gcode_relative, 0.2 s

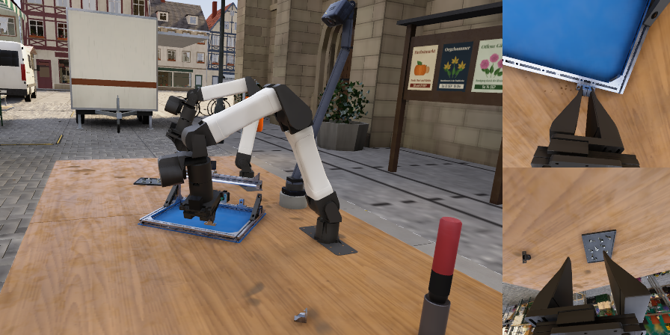R 306 -403 116, 32 -11 -94, 33 94 0, 56. L 370 199 59, -16 -22 -96, -80 60 0, 13. Camera 655 1112 408, -39 -90 -21, -92 39 5

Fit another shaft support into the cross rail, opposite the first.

T2 G91 G1 X-2.9 Y-3.6 Z-5.0 A-0.3 B0.1 C-3.2 S8.0
